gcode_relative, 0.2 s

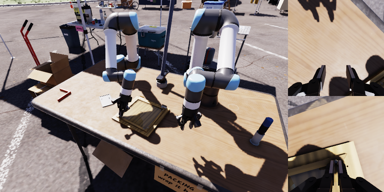R 525 -86 58, 34 -14 -93, -36 -93 0, 6. L 532 360 151, 0 0 -100, 63 -78 0, 40. Camera 1122 430 773, -70 -39 -60, -47 88 -3

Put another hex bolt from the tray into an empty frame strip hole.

T1 G91 G1 X0.0 Y0.2 Z-2.5 A0.0 B0.0 C0.0 S6.2
